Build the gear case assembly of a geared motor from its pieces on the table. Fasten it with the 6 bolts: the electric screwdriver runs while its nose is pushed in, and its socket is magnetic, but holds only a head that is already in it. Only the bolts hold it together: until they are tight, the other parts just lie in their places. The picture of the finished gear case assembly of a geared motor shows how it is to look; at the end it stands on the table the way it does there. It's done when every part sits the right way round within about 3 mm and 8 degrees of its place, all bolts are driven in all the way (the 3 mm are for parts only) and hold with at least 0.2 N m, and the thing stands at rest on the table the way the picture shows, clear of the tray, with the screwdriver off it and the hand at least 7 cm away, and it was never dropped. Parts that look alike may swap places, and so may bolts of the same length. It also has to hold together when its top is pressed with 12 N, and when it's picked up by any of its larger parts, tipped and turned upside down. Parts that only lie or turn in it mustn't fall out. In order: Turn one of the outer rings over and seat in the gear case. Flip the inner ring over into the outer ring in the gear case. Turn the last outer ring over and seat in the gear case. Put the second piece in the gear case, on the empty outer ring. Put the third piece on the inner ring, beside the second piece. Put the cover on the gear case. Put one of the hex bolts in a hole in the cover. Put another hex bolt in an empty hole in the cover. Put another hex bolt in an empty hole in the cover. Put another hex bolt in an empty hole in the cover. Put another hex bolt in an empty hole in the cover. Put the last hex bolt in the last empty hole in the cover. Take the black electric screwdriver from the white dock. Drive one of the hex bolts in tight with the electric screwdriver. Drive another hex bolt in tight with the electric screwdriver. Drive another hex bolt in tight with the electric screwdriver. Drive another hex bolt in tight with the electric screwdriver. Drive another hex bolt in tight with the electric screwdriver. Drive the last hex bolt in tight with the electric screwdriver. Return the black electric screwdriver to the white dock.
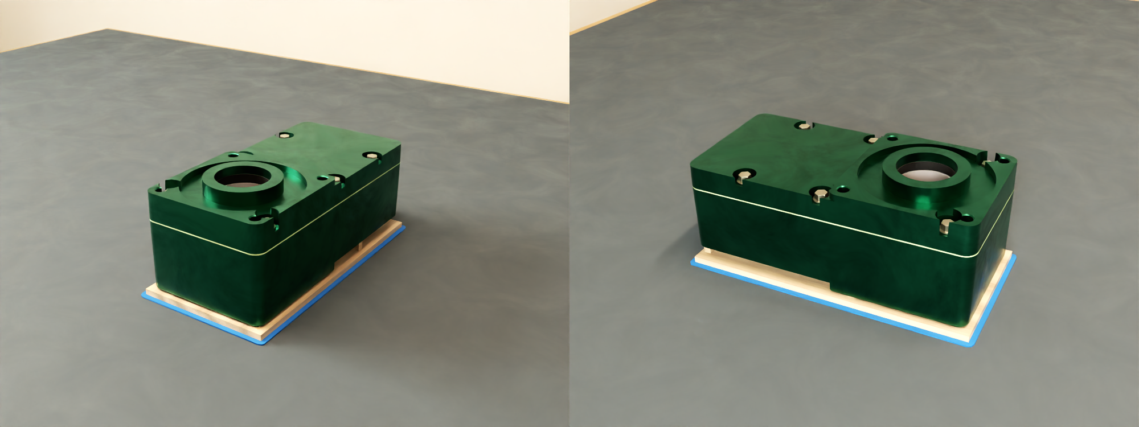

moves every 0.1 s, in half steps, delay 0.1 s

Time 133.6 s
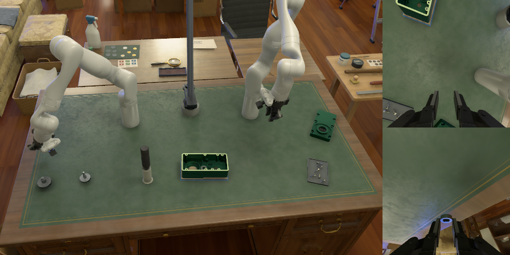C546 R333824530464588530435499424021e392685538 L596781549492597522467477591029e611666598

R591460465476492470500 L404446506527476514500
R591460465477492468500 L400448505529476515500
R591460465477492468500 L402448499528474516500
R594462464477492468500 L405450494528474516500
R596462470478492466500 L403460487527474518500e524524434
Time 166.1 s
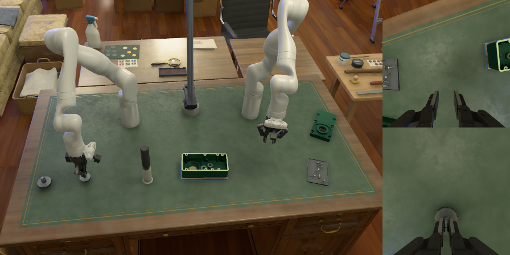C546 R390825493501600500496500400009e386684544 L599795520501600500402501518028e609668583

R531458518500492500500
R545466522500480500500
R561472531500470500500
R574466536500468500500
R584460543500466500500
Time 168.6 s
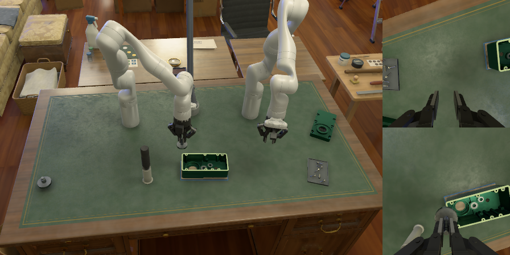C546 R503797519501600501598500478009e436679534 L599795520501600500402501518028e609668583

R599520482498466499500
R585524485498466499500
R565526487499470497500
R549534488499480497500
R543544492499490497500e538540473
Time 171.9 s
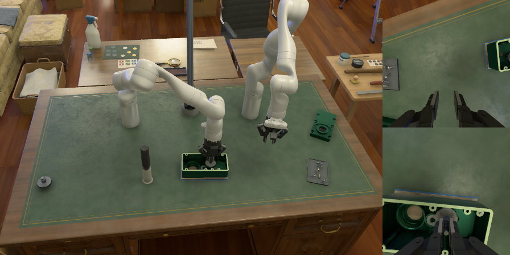C546 R534822514500600500599500513009e465705515 L599795520501600500402501518028e609668583

R500504500
R500504500
hold
hold
hold
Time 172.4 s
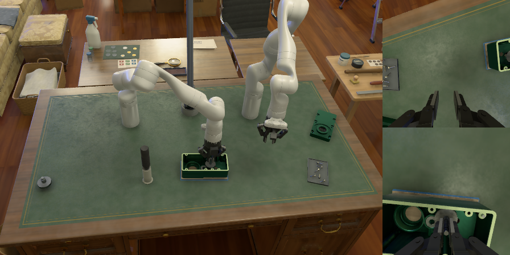C546 R534824514500600500599500513009e466705515 L599795520501600500402501518028e609668583

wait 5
R500500500500500500514
R500500500500500500510
hold
hold
hold
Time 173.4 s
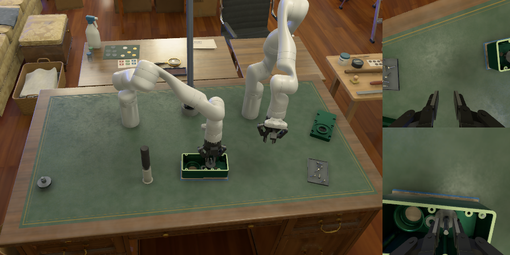C546 R534823514500600500599500513019e466705515 L599795520501600500402501518028e609668583

hold
hold
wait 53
R500494500
R500476500
R500456500
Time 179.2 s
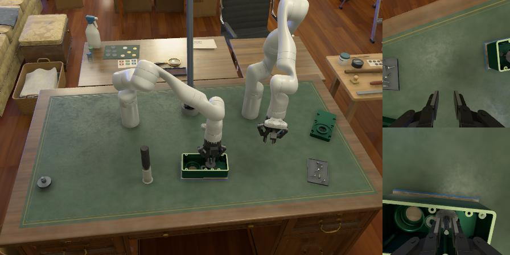C546 R534822514500600500599500513019e465704515 L599795520501600500402501518028e609668583

R489440500
R477440503502502501500
R463454504502508501500
R449478508502516501500
R426492509500526500500
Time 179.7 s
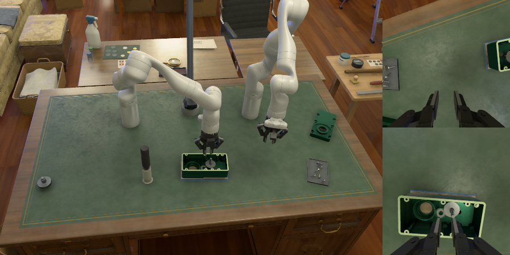C546 R527810515500600501600500507019e456696519 L599795520501600500402501518028e609668583

R408496512500532500504
R395496516500532500500
R394496518500532500500
R393498517502534501500
R393502517502534501503
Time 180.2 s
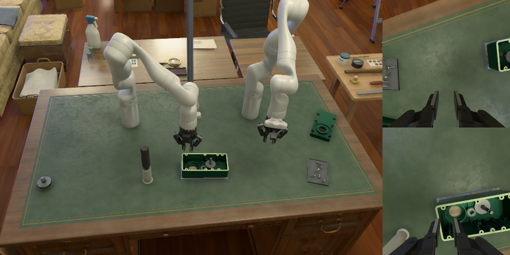C546 R501809518500600500597500478023e438683530 L599795520501600500402501518028e609668583

R393504515500532500500
R393502515500532500500
R390500511502534501500
R389496511502534501500
R390496507500532500500
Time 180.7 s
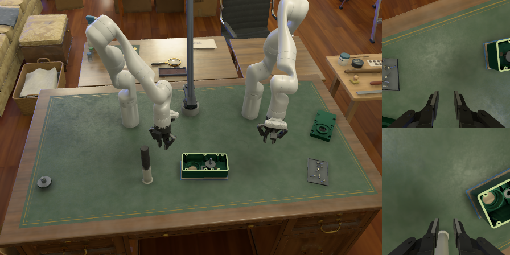C546 R472809522500600500586500449027e422674545 L599795520501600500402501518028e609668583

R391496505500532500500
R392498503502534501500
R391500501502534501500e455488553
R391502496500534500500
R391502494500534500500
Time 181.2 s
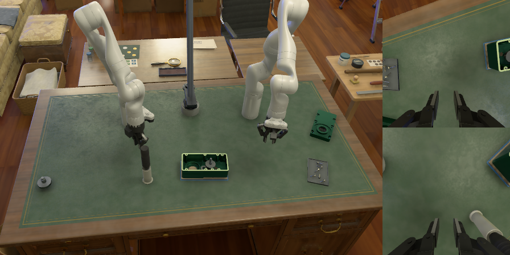C546 R444809522501600500567500426027e409669561 L599795520501600500402501518028e609668583

R394502489499536502500
R395500485501536503500
R395498476500534500500
R393498469500534500500
R393502465499534502500
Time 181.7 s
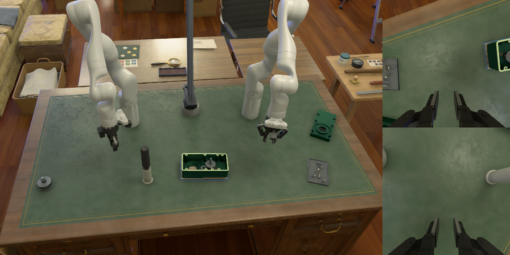C546 R416809517501600500541499409027e401670567 L599795520501600500402501518028e609668583

R397502462501534503500
R398500458501534503500
R399500456499534502507
R400500455500532500500
R400502455500532500500
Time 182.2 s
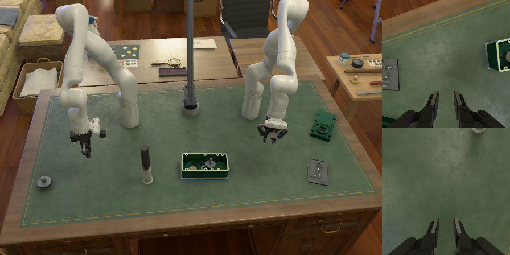C546 R389809506501600500512500401029e390675563 L599795520501600500402501518028e609668583

R401502451499532502500
R401504453499534502500
R401502451499534502500
R402502453502532501500
R406502451502530501500
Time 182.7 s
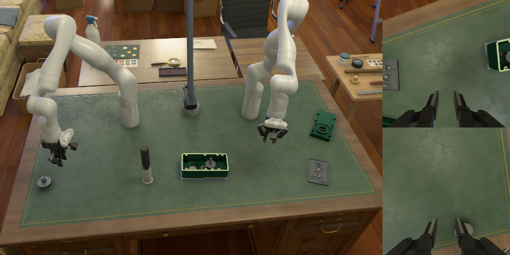C546 R366809495501600500484500401034e381681557 L599795520501600500402501518028e609668583

R413502454499530502500
R433504464499528502500
R452508475499522502500e476528481
R465522480
R471532485
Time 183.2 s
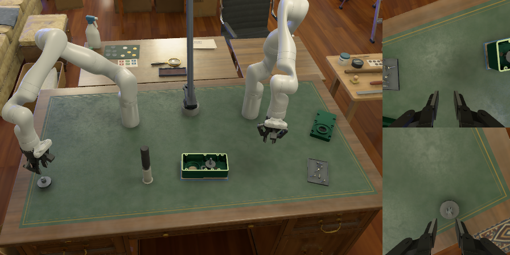C546 R347811485500600500462500408034e370692548 L599795520501600500402501518028e609668583

R486534492
R497526497500500500500
R503514499
hold
R500500500
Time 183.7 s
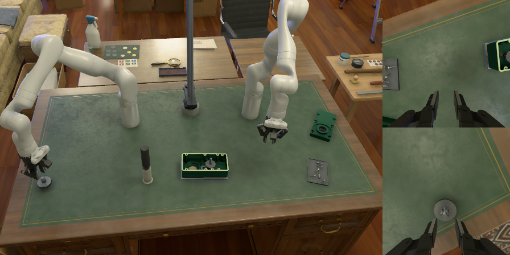C546 R345817484501600500461500408034e368695546 L599795520501600500402501518028e609668583

hold
hold
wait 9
R500502500
R502514501
R505530504499500502500
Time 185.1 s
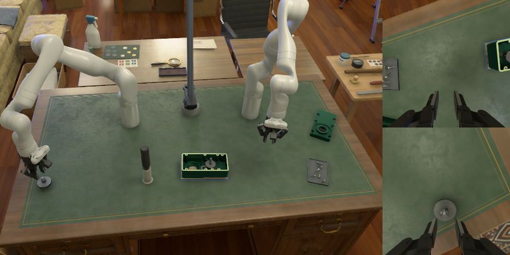C546 R345818484500600500461500408034e368695546 L599795520501600500402501518028e609668583

R504542506
R502542501
R502536501
R502526501
R497510501
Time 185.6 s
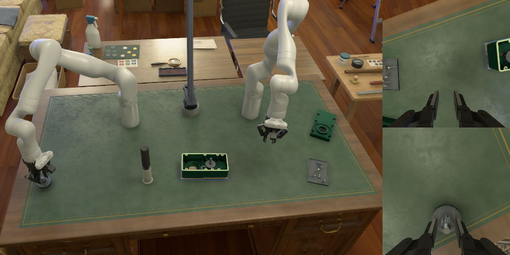C546 R346827484500600500462500408034e366699543 L599795520501600500402501518028e609668583

R499504502
hold
R500500500500500500466
hold
hold
